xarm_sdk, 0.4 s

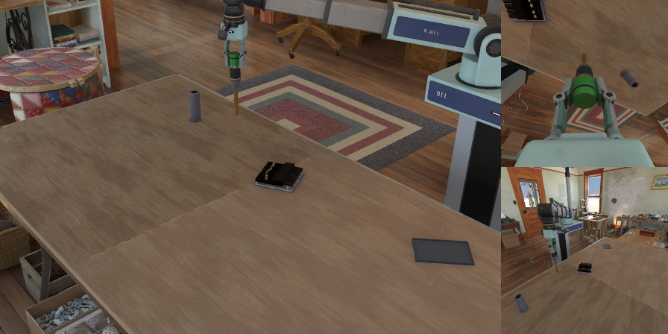R 562 -583 305, 0 0 -100, 50 -87 0, 35. Base. Camera 1782 924 1040, -56 -66 -50, -76 65 -1
arm.set_servo_cartesian([562.0, -583.2, 305.1, -180.0, 0.3, 29.9])
arm.set_gripper_position(309)
base.move(0.0, 0.0, 0.0)

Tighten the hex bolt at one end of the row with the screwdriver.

arm.set_servo_cartesian([567.9, -471.6, 283.4, -179.8, 0.1, 29.9])
arm.set_gripper_position(181)
